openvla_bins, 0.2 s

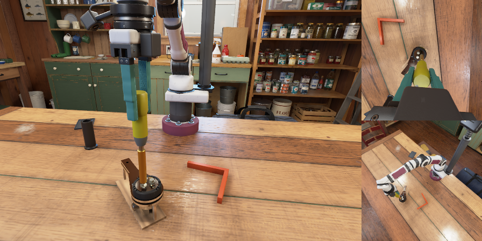R -78 -20 383, -2 93 38, -38 34 -86, 34. Camera 395, 1 -93 -38

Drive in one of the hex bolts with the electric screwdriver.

128 130 129 127 128 129 78
